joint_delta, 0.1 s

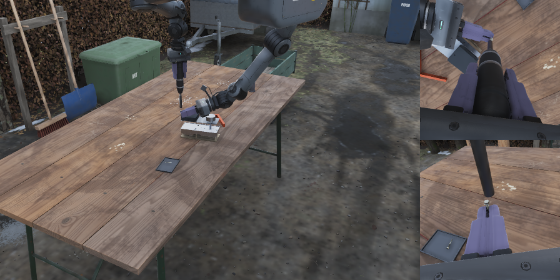R joints 23 4 -80 33 16 30 -142, 463 70 183, 54 79 -29, 82 -57 0, 2. L joints 76 18 -103 84 -71 -11 130, 475 76 374, 0 -1 -100, 42 91 0, 33. Torso joints 754. Base. Camera -845 1159 975, 63 -61 -48, -69 -72 0

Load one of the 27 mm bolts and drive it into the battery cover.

R499497501497501501500502 L501502500503499499501467 B504451436
